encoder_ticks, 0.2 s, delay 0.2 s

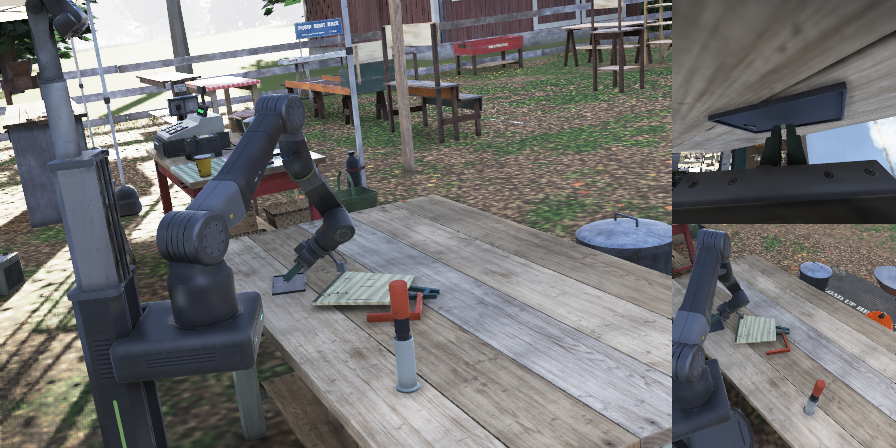R joints -59 69 71 53 68 42, 205 491 27, -73 22 -65, -28 -96 -1, 6. Torso joints 491. Base. Camera 412 -1543 740, -3 96 -27, 99 -1 -11
1374,2829,2859,2646,2823,2524,6,491,0,0,2048

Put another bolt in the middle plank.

1359,2783,2870,2501,2834,2520,5,491,0,0,2048
